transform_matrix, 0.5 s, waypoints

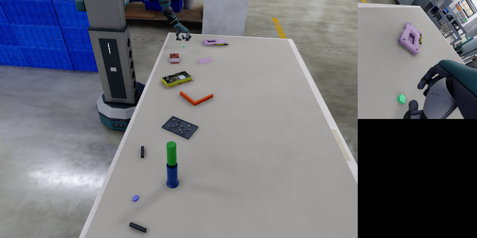R -33 -530 801, -10 0 -100, -6 -100 0, 15, tips 17 25 107, 17 68 108, 7 43 74. Base. Camera -1743 -731 1551, 74 10 -66, 13 -99 0
matrix: 0.993 -0.062 -0.099 -0.033 -0.063 -0.998 0.002 -0.530 -0.099 0.005 -0.995 0.801; gripper: 0.015; thumb: 0.017 0.025 0.107; index: 0.017 0.068 0.108; middle: 0.007 0.043 0.074
base: 0.000 0.000 0.000

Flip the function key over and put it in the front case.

matrix: 0.980 -0.197 -0.007 -0.037 -0.197 -0.980 0.005 -0.528 -0.008 -0.004 -1.000 0.794; index: 0.017 0.068 0.107
